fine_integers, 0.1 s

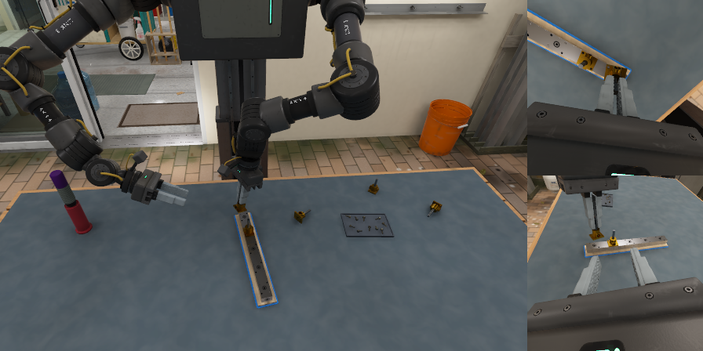R 396 -187 165, 12 91 -39, 95 0 30, 46. L 361 -23 115, 6 -16 -99, -90 -44 2, 7. Camera 1056 -33 777, -77 8 -64, 10 100 1
39574,-18661,16477,-14029,-17213,-12562,4577,36137,-2338,11509,25682,-16076,2019,692

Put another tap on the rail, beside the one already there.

39560,-18615,16458,-14030,-17219,-12563,4577,35360,-1688,10119,24449,-19335,656,0
